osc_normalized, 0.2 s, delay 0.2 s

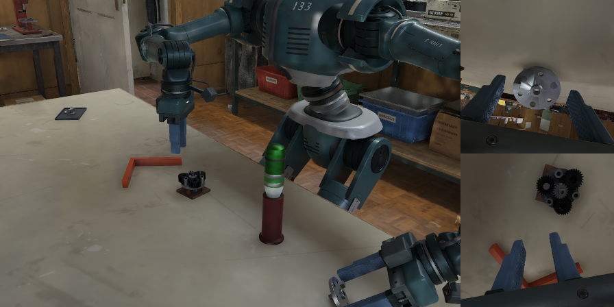R 443 13 94, 1 0 -100, 75 66 1, 31. L 454 539 32, 56 -61 -56, 73 69 -2, 76. Base. Camera 923 886 499, -54 -75 -40, -81 58 0

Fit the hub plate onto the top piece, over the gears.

[-0.114, -0.255, 0.016, 0.004, 0.006, -0.001, 0.44, 0.002, -0.001, -0.006, 0.000, 0.000, 0.000, -0.39, 0.000, 0.000, 0.000]
